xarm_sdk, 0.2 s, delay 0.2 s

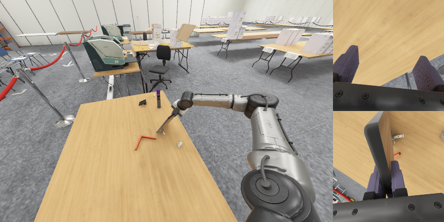R 472 -571 1024, 45 -6 -89, -89 12 -45, 13. L 251 370 945, 0 0 -100, 0 100 0, 94. Base. Head -56 42. Camera 207 -69 1550, 42 -62 -67, -83 -56 0
right.set_servo_cartesian([471.6, -571.2, 1024.5, -153.3, 0.1, -97.7])
right.set_gripper_position(116)
left.set_servo_cartesian([251.5, 370.4, 945.4, -180.0, 0.1, 179.8])
left.set_gripper_position(850)
base.move(0.0, 0.0, 0.0)
head.move(-56.1, 41.8)

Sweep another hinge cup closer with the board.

right.set_servo_cartesian([427.8, -565.3, 1026.4, -153.4, 0.0, -97.7])
right.set_gripper_position(3)
left.set_servo_cartesian([251.6, 370.2, 945.4, -180.0, 0.1, 179.8])
